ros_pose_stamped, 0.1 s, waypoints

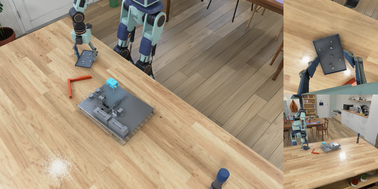R 516 80 788, 0 0 -100, -57 82 0, 95. Base. Camera 1067 1146 1765, -45 -48 -75, -72 69 0
pose: {position: {x: 0.5158, y: 0.0804, z: 0.7883}, orientation: {x: 0.301, y: -0.954, z: -0.002, w: 0.001}}
gripper: {position: 0.0954}
base: {forward: 0.0000, left: 0.0000, turn_left: 0.000}

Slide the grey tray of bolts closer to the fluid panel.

pose: {position: {x: 0.5144, y: 0.0818, z: 0.7843}, orientation: {x: 0.298, y: -0.955, z: -0.003, w: -0.002}}
gripper: {position: 0.0798}
base: {forward: 0.0000, left: -0.0003, turn_left: 0.000}
